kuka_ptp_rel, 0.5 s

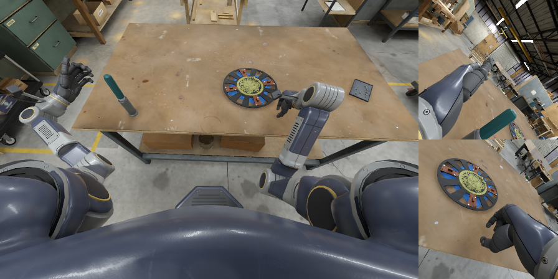R joints 14 21 4 114 3 -98 -6, 472 -299 863, 0 0 -100, 98 -18 0, 14, tips 15 27 124, 15 67 125, 6 44 74, -10 40 66, -22 39 59. L joints 53 46 0 45 95 -81 -3, 570 473 967, 42 -91 5, -90 -42 -10, 0, tips 64 -96 80, 23 -81 105, 4 -84 111, -14 -78 106, -31 -69 91. Torso joints 510. Base. Head 0 64. Camera 96 2 1350, 44 0 -90, 0 -100 0

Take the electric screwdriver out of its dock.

R: PTP_REL {A1 -0.05, A2 0.03, A3 -0.04, A4 -0.04, A5 -0.06, A6 0.00, A7 0.05}
R: GRIP(13.7)
L: PTP_REL {A1 0.02, A2 -2.68, A3 0.22, A4 2.76, A5 0.03, A6 -0.13, A7 0.28}
